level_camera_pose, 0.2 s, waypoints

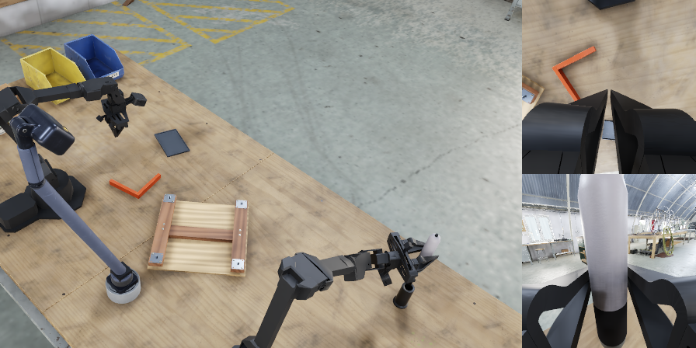R 598 1084 868, 98 -4 18, 18 0 -98, 32. L -391 1153 1365, 0 100 0, -55 0 83, 3. Camera 1339, 7 69 72, 99 -10 0
R650771467598496518518500402032 L402788591500600500445500583003

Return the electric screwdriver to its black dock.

R650771467598496518518500402021
